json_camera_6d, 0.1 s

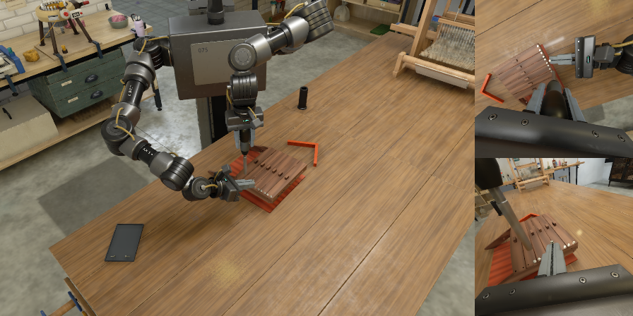R 43 88 1232, 82 -4 57, 50 53 -68, 2. L 24 -48 1158, 3 75 66, -98 14 -11, 35. Base. Camera 1008, -3 -75 -66
{"right": {"position": [0.043, 0.088, 1.232], "rotation": [0.275, -0.848, -0.453, 0.504, 0.528, -0.683], "gripper": 0.002}, "left": {"position": [0.024, -0.048, 1.158], "rotation": [0.174, 0.651, -0.739, -0.984, 0.136, -0.112], "gripper": 0.035}, "base": [0.000, 0.000, 0.000]}

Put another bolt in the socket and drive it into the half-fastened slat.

{"right": {"position": [0.022, 0.094, 1.222], "rotation": [0.154, -0.798, -0.582, 0.312, 0.599, -0.738], "gripper": 0.000}, "left": {"position": [0.018, -0.046, 1.129], "rotation": [0.173, 0.650, -0.740, -0.984, 0.137, -0.111], "gripper": 0.025}, "base": [0.000, 0.000, 0.001]}
